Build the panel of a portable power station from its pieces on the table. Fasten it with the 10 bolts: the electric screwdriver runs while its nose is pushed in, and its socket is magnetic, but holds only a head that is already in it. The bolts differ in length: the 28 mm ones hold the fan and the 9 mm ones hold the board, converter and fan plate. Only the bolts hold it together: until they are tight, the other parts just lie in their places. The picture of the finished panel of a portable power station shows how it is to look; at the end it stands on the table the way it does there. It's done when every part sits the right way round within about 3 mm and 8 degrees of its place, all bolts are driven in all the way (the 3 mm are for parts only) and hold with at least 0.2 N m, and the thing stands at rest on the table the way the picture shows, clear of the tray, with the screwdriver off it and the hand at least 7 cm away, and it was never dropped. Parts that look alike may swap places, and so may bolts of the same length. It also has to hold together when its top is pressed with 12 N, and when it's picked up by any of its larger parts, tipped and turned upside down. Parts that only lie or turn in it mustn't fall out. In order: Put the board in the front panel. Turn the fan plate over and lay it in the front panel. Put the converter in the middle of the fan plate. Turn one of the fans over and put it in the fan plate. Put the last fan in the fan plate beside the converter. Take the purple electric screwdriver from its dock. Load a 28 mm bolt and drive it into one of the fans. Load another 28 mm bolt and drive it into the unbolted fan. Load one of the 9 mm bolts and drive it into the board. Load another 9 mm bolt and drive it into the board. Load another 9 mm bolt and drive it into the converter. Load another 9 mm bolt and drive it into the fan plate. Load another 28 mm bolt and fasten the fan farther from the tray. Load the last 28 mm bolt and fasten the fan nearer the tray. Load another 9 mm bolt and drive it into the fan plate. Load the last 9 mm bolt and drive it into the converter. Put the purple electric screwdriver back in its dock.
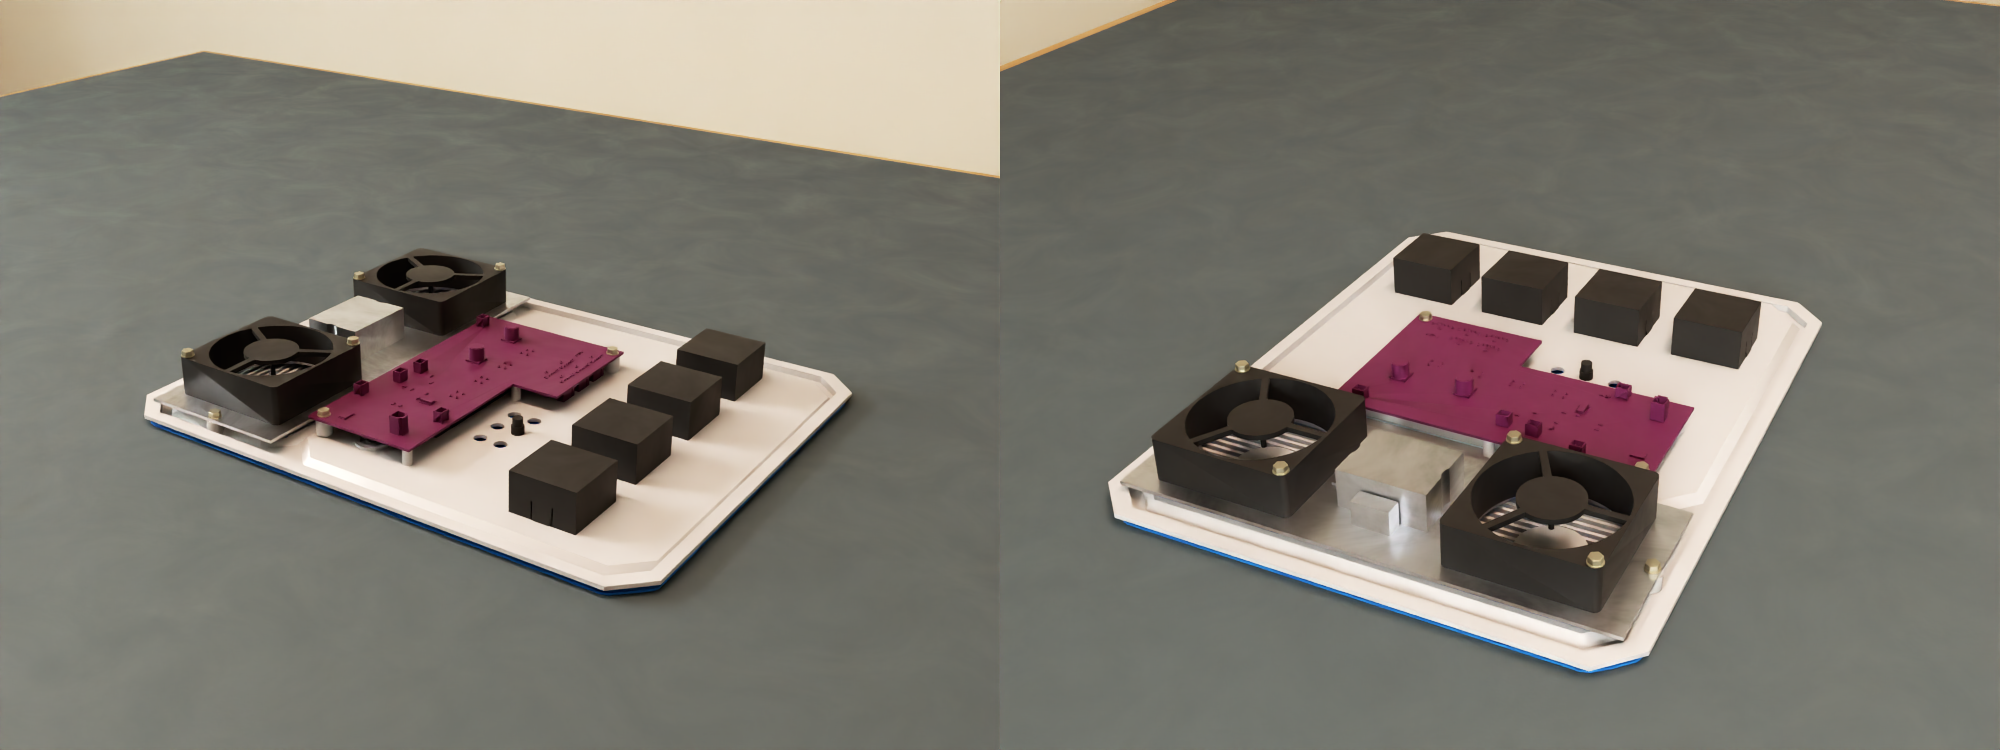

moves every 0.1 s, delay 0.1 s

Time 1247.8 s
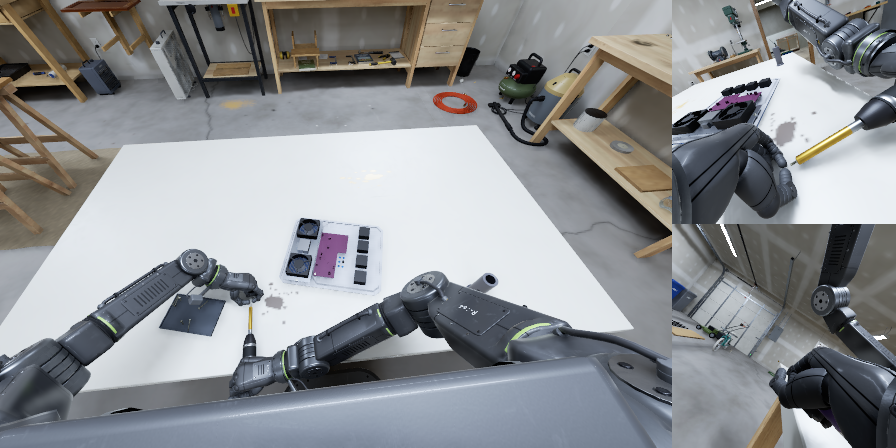C554 R448672249437573474426434493000t530555585i517532557m504530559r493524557l482523557e552616282 L445677301514592463406500465000t515468589i516452591m505463555r492465549l482466545e400603248 E494554

hold
Rt498502499
hold
Li499498501
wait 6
Rm500508484
hold
hold
hold
R501498499 L501499499i499497501
R503495493 L501495499
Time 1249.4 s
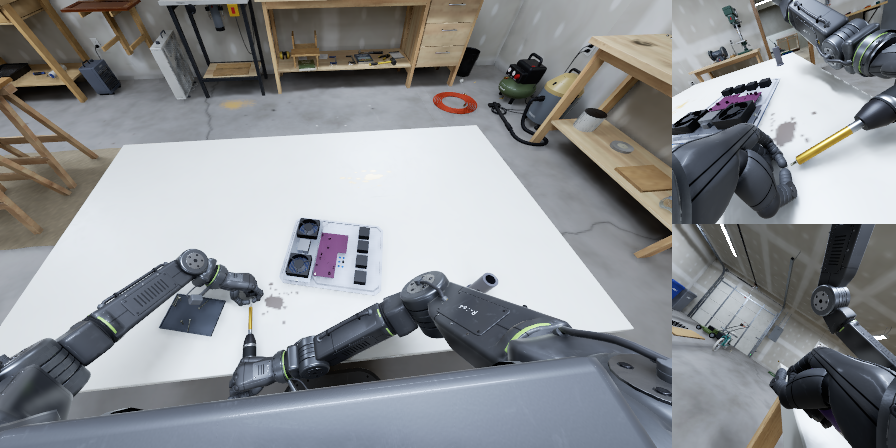C554 R448672249437573474426434493000t530555586i517532557m505530559r493524557l482523557e552616282 L445677301514592464406500465000t515468589i515452591m505463555r492465549l482466545e400603248 E494554

R505489486500500500500 L500490500t500501500i499496501
R511477483497502501500 L500484504
R517466486494505502500 L500480508t500502501i500499500m500500503r500500502l500500501
R522456497489509504500r498511485 L500477514t500503502i500501500m500500505r500500503l500500503
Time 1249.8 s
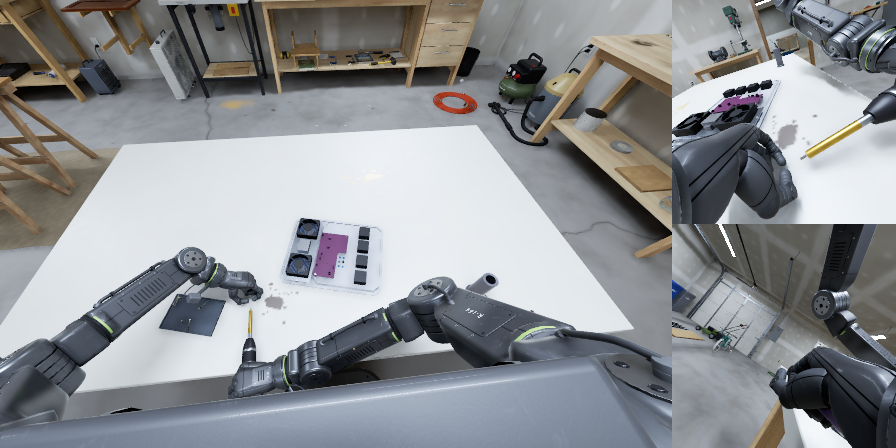C554 R450668245437573473426433495000t530555586i517532557m505530559r493524557l482523557e555617280 L445674301514592463406500465001t515469589i515448592m505463555r492465549l482466545e399602248 E494554

R524451509486511505500 L501476519m500500505r500500503
R523453523484513507500 L505476524501498501500i500501500m500500504r500500503
R520457534482514507500 L511478527503495501500m500500502l500500501
R517462542481514507500 L518482528504492502500m500500502l500500501
